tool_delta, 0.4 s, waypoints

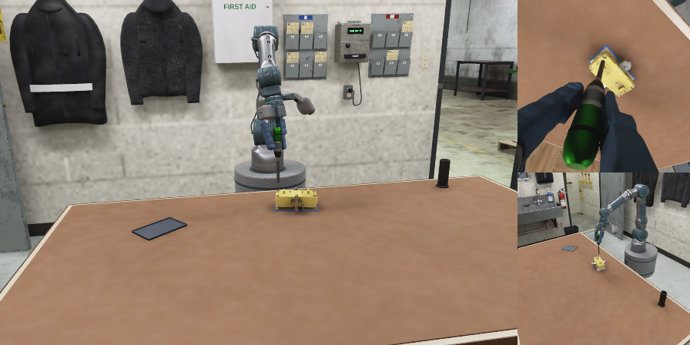R 74 332 1450, 15 95 -28, 89 -1 46, 30. Base. Camera 550, -1 28 96, 100 2 0

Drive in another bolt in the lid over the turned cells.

R502501499500500500471
